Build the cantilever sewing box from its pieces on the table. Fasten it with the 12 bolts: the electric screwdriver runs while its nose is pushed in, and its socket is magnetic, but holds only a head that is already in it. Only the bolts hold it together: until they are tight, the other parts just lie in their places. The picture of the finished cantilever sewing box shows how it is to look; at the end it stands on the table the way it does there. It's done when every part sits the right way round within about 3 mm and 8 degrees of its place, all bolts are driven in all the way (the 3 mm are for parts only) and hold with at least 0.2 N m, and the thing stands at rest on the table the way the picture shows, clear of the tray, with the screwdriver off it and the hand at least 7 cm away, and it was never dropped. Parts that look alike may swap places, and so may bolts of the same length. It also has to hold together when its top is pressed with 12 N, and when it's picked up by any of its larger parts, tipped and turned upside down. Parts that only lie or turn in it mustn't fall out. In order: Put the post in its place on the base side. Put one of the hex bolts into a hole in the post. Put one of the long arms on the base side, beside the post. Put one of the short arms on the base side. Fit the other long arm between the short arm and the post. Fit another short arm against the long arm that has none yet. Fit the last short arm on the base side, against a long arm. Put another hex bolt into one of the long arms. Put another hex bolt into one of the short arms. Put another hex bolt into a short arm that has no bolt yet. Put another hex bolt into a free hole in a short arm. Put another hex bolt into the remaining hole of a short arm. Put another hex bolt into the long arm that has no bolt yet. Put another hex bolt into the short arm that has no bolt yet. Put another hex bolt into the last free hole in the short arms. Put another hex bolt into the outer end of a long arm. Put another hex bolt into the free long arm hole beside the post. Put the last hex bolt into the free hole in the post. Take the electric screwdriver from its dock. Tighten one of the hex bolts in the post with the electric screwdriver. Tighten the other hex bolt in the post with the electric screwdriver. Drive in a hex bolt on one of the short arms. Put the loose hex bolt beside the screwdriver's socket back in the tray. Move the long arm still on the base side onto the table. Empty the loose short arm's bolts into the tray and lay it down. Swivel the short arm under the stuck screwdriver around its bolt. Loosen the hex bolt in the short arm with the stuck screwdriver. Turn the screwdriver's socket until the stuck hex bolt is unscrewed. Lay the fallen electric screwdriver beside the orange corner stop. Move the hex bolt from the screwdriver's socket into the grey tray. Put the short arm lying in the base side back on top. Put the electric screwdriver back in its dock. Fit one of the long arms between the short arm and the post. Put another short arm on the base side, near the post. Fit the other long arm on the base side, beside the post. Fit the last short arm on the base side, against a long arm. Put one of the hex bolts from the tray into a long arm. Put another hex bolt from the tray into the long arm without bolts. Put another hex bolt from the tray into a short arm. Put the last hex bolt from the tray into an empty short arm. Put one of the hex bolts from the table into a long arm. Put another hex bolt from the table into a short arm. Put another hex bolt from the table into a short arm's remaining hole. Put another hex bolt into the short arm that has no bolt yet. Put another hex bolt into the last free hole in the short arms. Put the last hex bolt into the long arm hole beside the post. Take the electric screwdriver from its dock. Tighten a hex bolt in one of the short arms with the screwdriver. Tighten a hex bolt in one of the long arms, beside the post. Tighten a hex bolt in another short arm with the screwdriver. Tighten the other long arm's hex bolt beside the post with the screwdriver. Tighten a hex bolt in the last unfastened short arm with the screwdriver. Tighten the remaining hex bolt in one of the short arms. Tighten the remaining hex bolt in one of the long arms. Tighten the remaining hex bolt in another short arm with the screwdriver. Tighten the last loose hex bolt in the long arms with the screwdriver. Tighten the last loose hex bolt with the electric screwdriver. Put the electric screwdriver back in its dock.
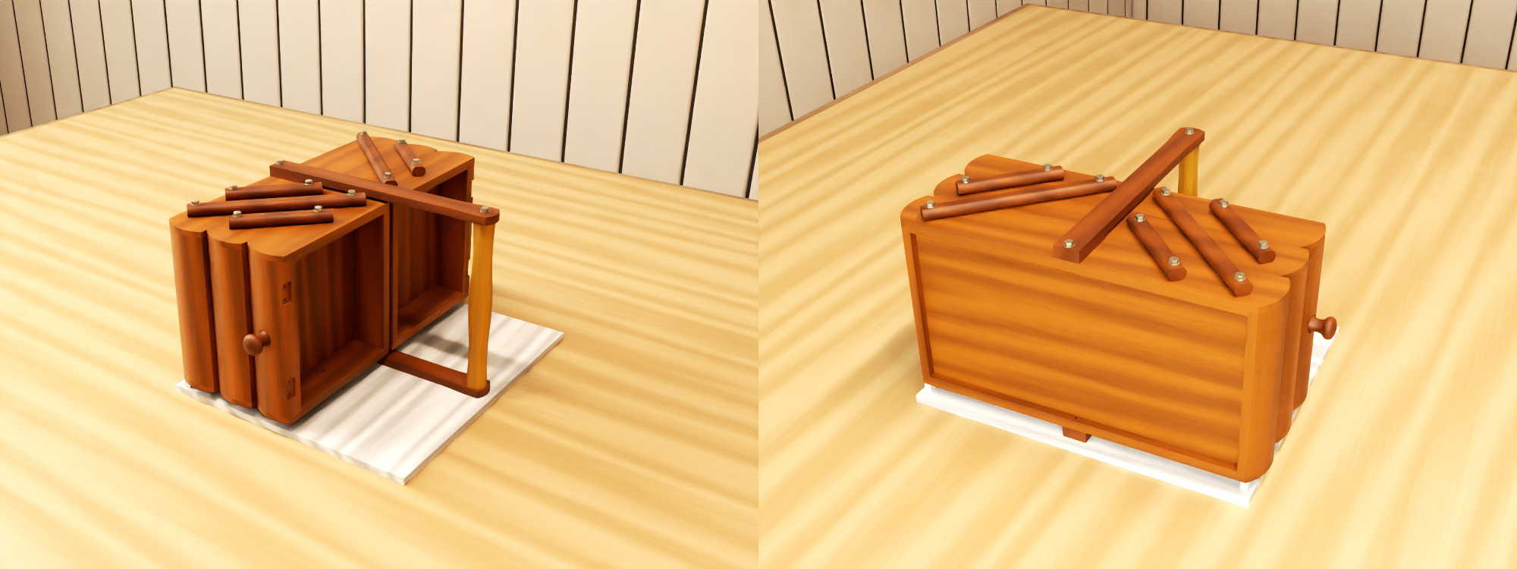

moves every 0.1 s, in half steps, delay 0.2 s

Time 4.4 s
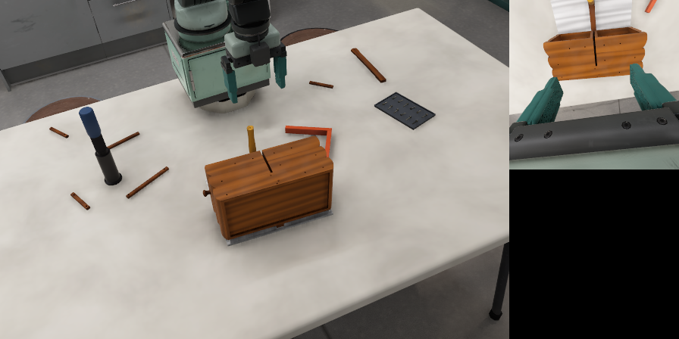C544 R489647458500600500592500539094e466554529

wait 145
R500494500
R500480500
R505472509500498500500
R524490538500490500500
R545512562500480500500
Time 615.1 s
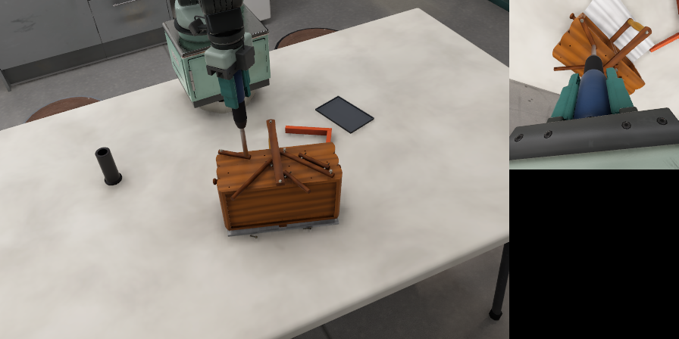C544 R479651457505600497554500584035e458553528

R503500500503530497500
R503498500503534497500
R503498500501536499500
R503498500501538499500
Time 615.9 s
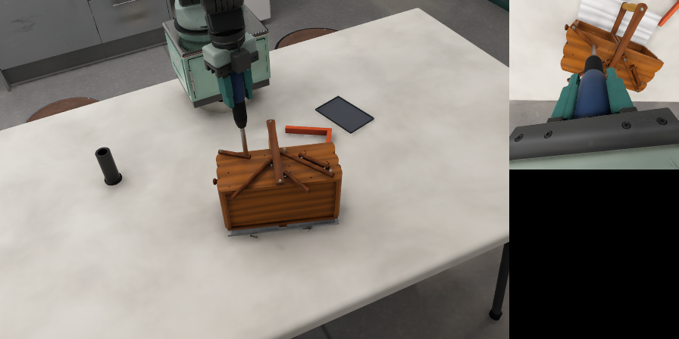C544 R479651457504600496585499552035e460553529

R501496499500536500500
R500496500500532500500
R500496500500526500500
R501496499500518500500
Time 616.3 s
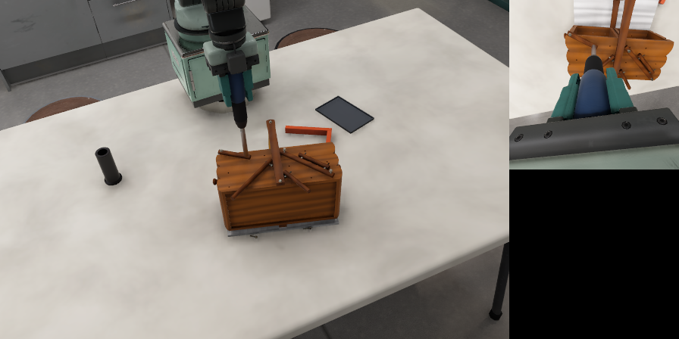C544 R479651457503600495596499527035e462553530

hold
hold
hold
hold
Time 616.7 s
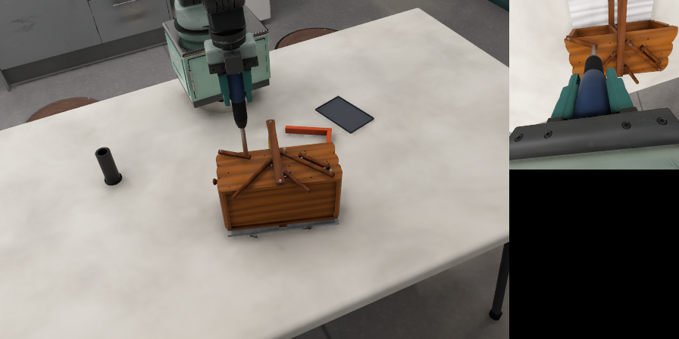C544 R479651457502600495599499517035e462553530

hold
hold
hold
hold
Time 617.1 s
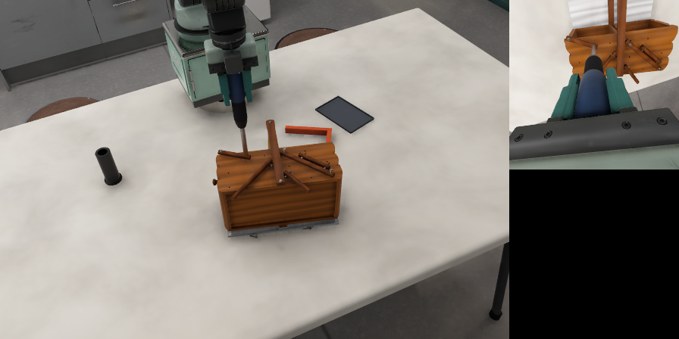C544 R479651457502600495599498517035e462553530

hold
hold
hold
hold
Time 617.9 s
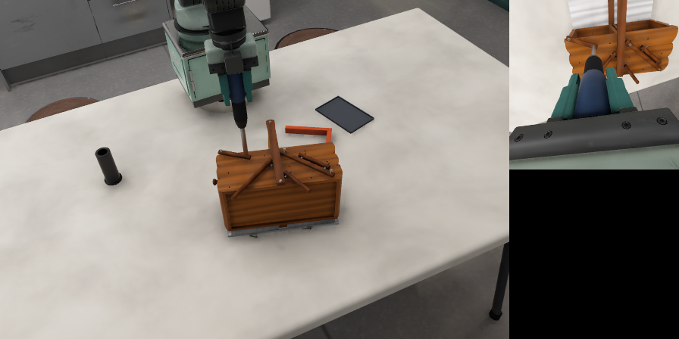C544 R479651457502600495599499517035e462553530

hold
hold
R500494500
hold
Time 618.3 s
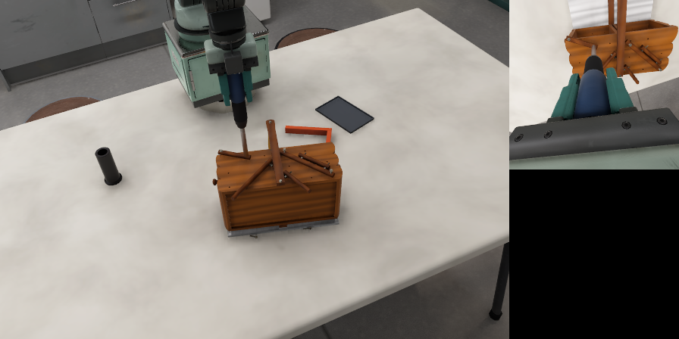C544 R479651457502600495599499517035e462553530

R500494500
hold
hold
hold
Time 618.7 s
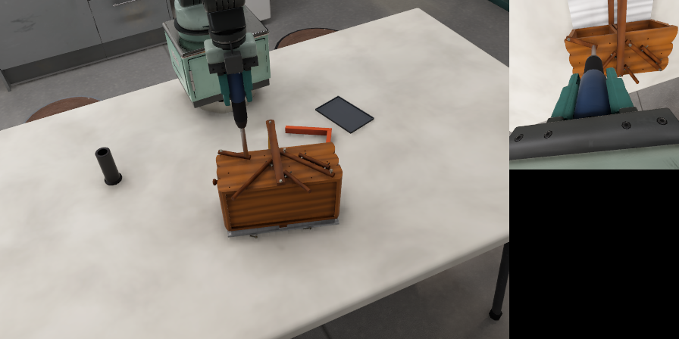C544 R479650457503600495599498517035e462553530

hold
hold
hold
hold
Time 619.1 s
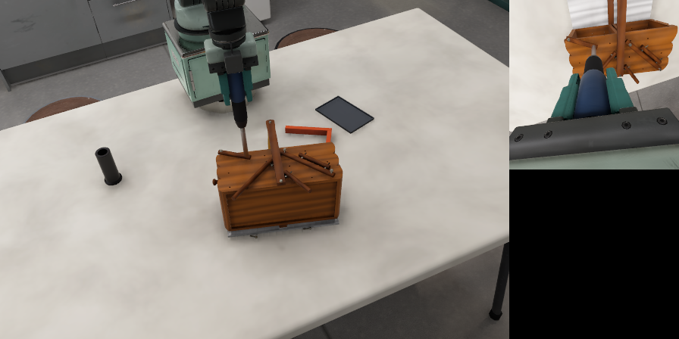C544 R479650457503600495599498517035e462553530

hold
hold
hold
hold
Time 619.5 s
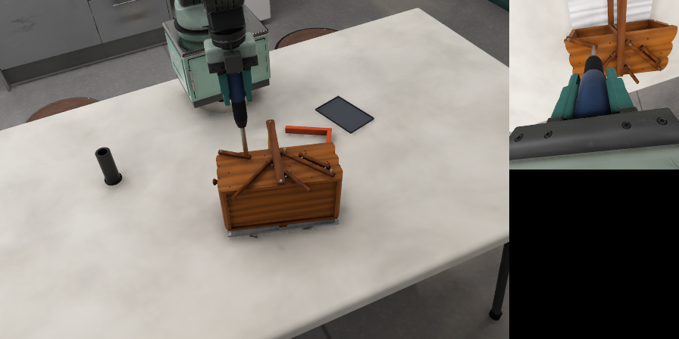C544 R479650457503600495599498517035e462553530

hold
hold
hold
hold
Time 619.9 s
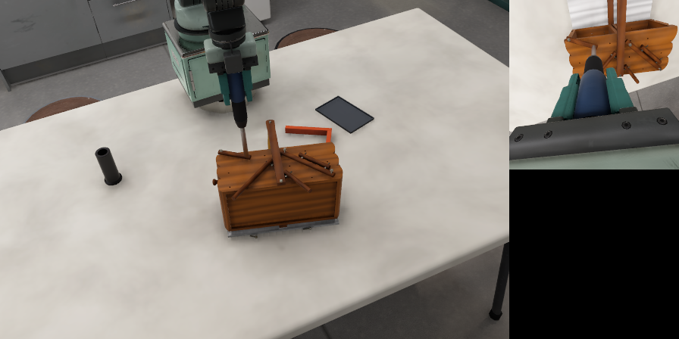C544 R479650457502600495599498517035e462553530

hold
hold
hold
hold
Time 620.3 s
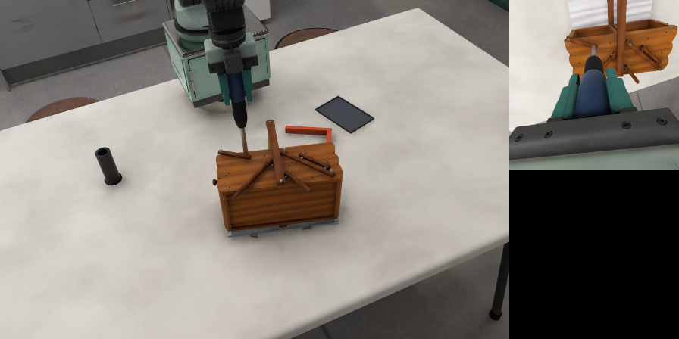C544 R479650457503600495599498517035e462553530

hold
hold
hold
hold
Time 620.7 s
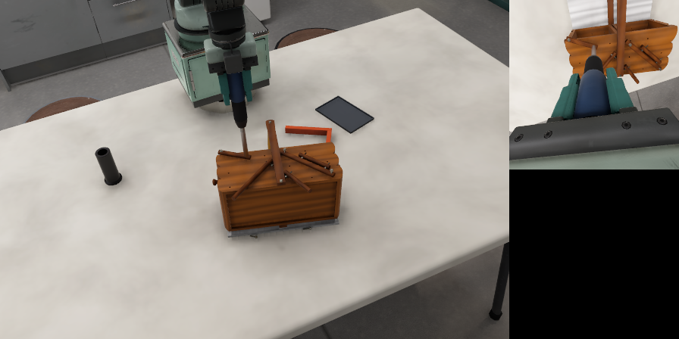C544 R479650457503600495599498517035e462553530

hold
hold
hold
hold
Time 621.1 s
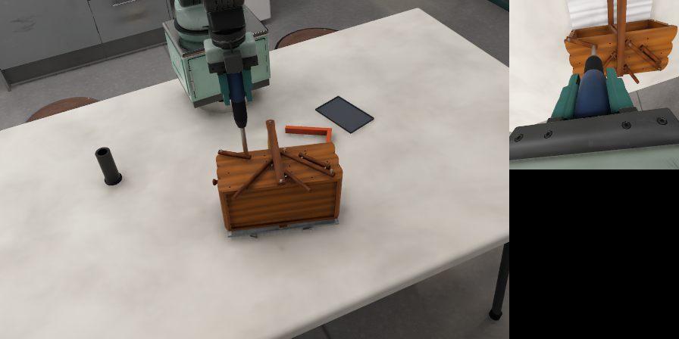C544 R479650457503600495599498517035e462553530

hold
hold
hold
hold
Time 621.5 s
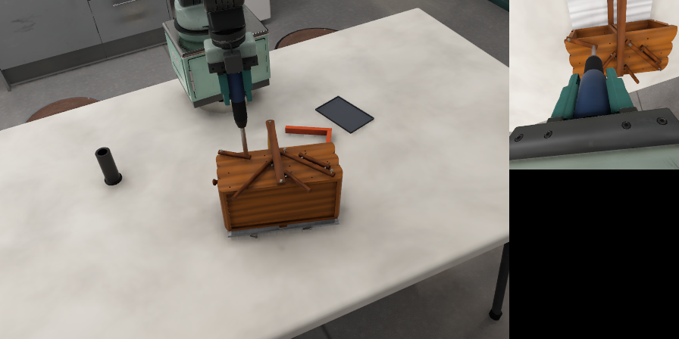C544 R479650457503600495599498517035e462553530

hold
hold
hold
hold
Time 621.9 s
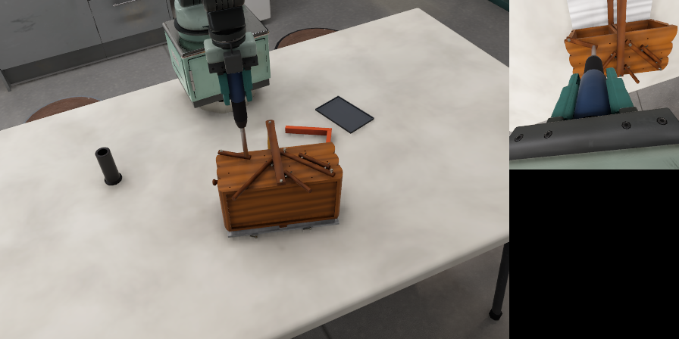C544 R479650457503600495599498517035e462553530

hold
hold
hold
hold
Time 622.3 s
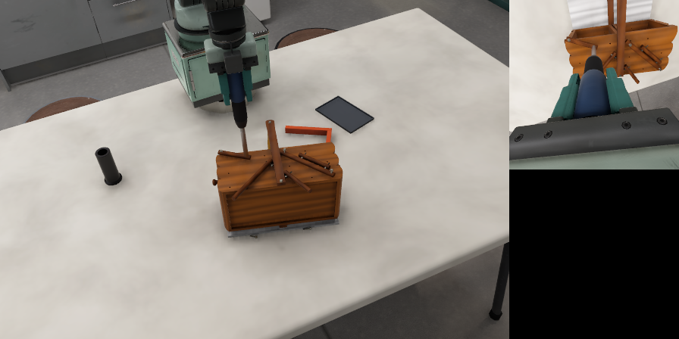C544 R479650457502600495599498517035e462553530

hold
hold
hold
hold
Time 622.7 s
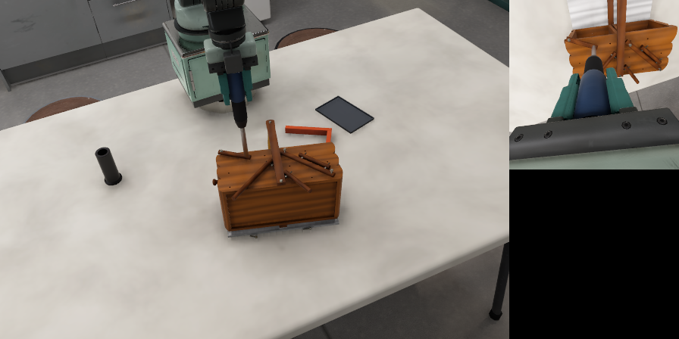C544 R479650457503600495599498517035e462553530

hold
hold
hold
hold
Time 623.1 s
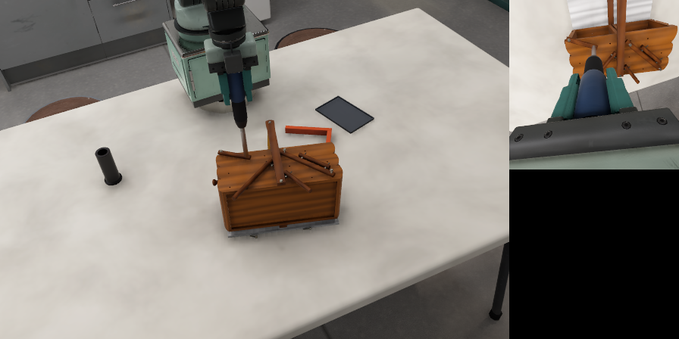C544 R479650457503600495599498517035e462553530

hold
R503496500500502500500
R501496499500508500500
R500498500500516500500
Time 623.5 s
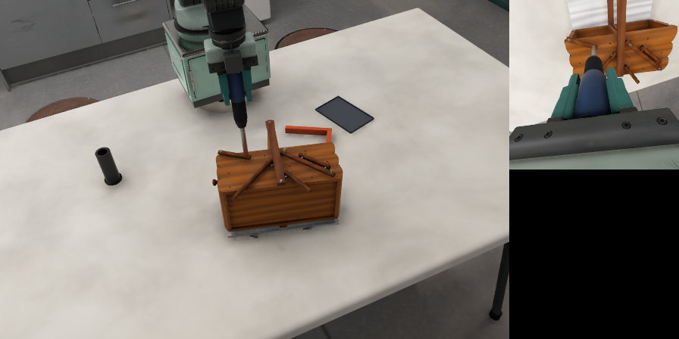C544 R479650457503600495599498517035e462553530

R500498500500522500500
R501500501501526499500
R501500499500530500500
R501500499500532500500
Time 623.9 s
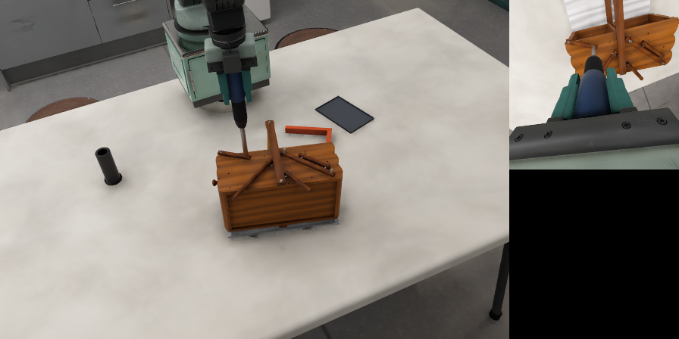C544 R479650457502600495600498504035e463553530

R503500500501532499500
R501502501501532499500
R501500501500532500500
R503500500500532500500
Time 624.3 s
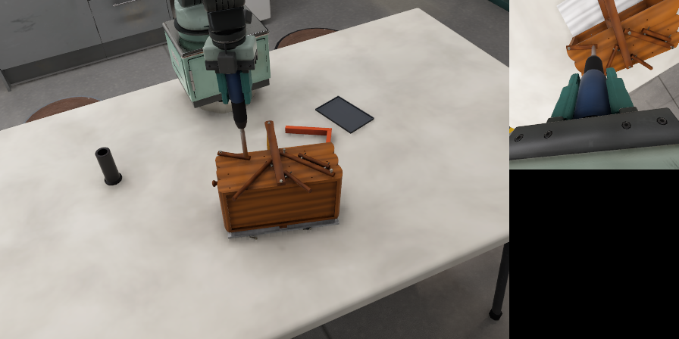C544 R479651457502600494598497480035e464553531

R501500499500530500500
R503500500501528501500
R501500501500524500500
R501502501500518500500
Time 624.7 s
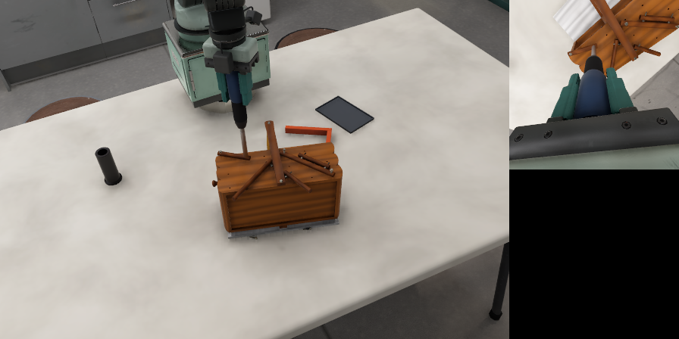C544 R479651457501600494591497459035e465553531

R501502499501508501500
hold
hold
hold
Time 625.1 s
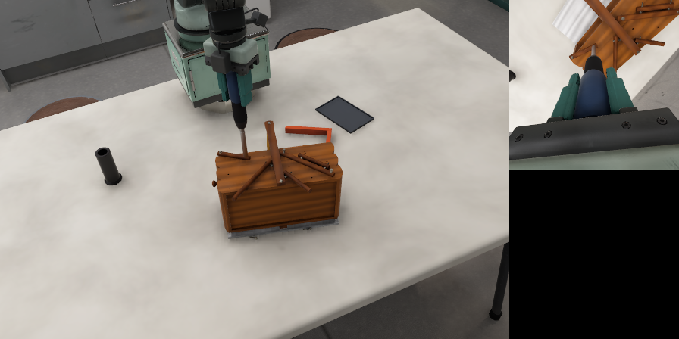C544 R479651457501600494586496450035e466553531

hold
hold
hold
hold
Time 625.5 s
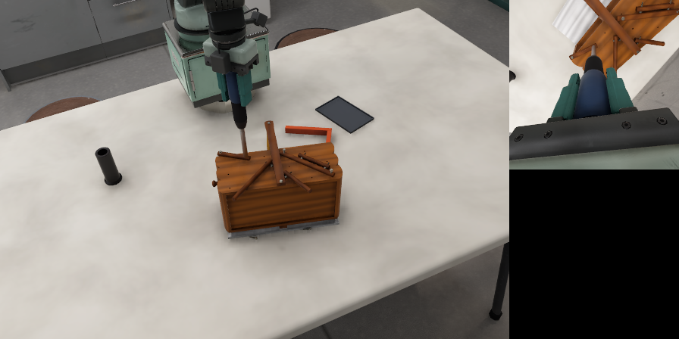C544 R479651457501600495586496450035e466553531

hold
hold
hold
hold
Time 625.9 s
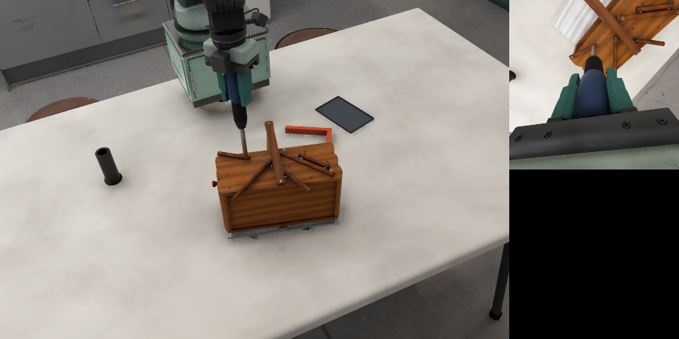C544 R479651457501600494586496450035e466553531

hold
hold
hold
R501500501
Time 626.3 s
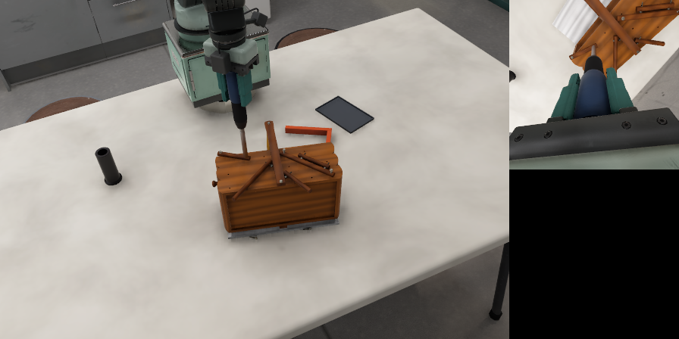C544 R479651457501600494586496450035e466553531

R501500501500500500500
R500500503
R498500504499500499500
R497500506497500497500
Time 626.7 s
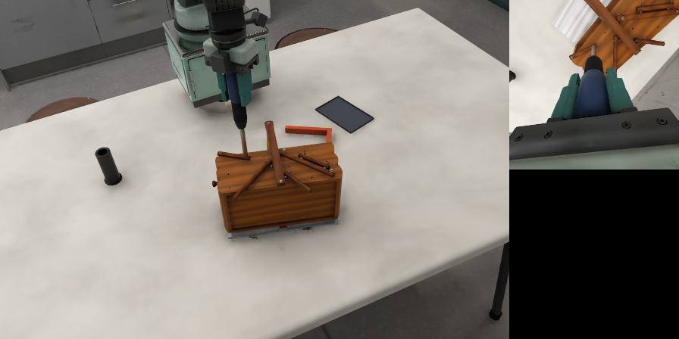C544 R479651457502600494586496450035e465553531

R496500504497500497500
R496498504497500494500
R496498504
R497498506497500494500
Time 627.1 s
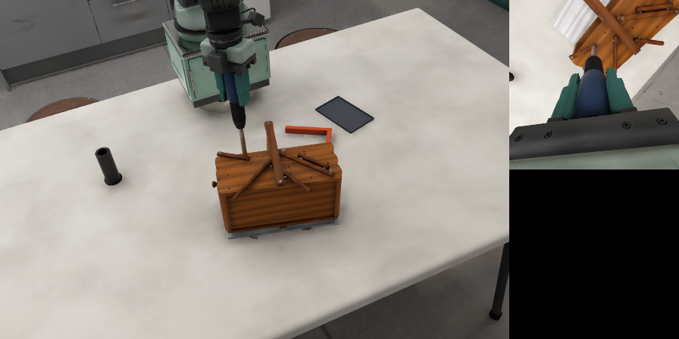C544 R478651458503600493586493450035e464552532

R498498504
R498498504
hold
R500498503
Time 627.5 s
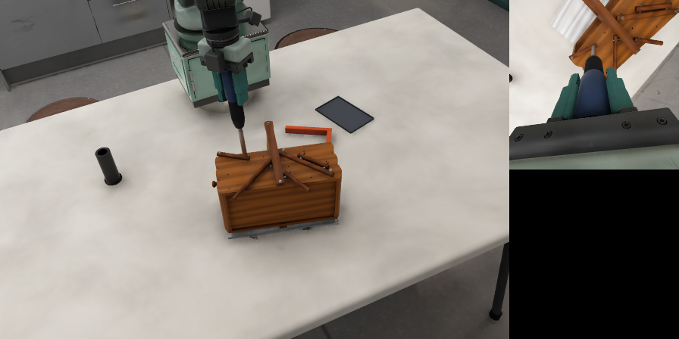C544 R477651458505600492586491450035e463552533

hold
hold
hold
hold
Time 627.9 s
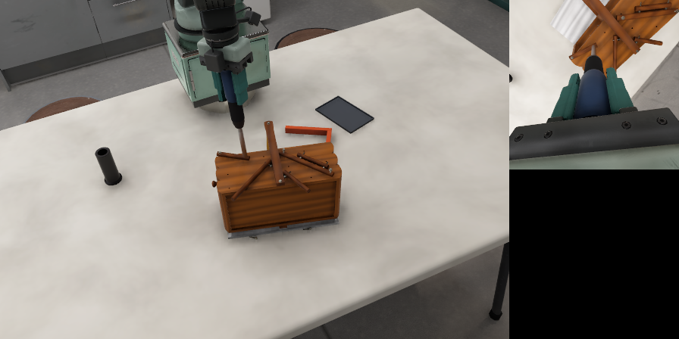C544 R477651458505600492586491450035e463552533

R501500501
R501498501
hold
hold
